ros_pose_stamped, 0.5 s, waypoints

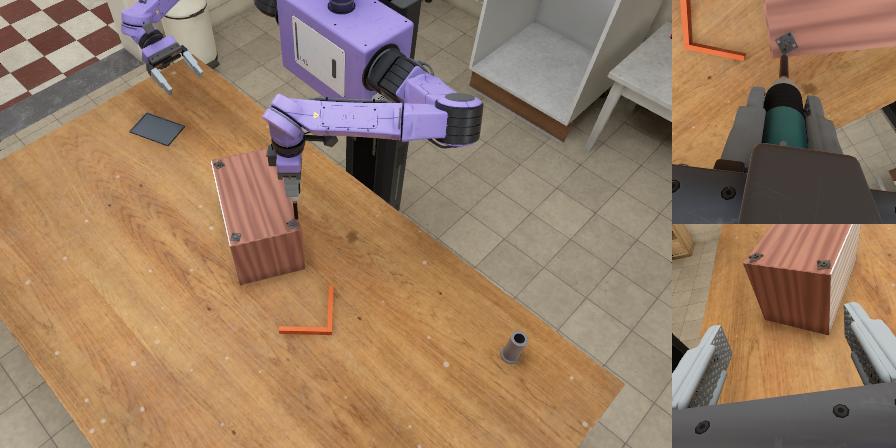R 392 -258 1053, -2 92 -40, 100 3 0, 90. L 429 251 1093, 0 0 -100, -68 -73 0, 31. Base. Camera 929 951 2122, -39 -44 -81, -74 67 0
right_pose: {position: {x: 0.3919, y: -0.2578, z: 1.0530}, orientation: {x: -0.582, y: -0.599, z: -0.384, w: 0.393}}
right_gripper: {position: 0.0898}
left_pose: {position: {x: 0.4287, y: 0.2508, z: 1.0933}, orientation: {x: -0.931, y: 0.364, z: -0.001, w: 0.002}}
left_gripper: {position: 0.0309}
base: {forward: 0.0000, left: 0.0000, turn_left: 0.000}

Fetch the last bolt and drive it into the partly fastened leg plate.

right_pose: {position: {x: 0.3917, y: -0.2579, z: 1.0530}, orientation: {x: -0.582, y: -0.599, z: -0.384, w: 0.393}}
left_pose: {position: {x: 0.4283, y: 0.2507, z: 1.0944}, orientation: {x: -0.931, y: 0.364, z: -0.002, w: 0.002}}
left_gripper: {position: 0.0000}
base: {forward: 0.0002, left: 0.0000, turn_left: 0.000}
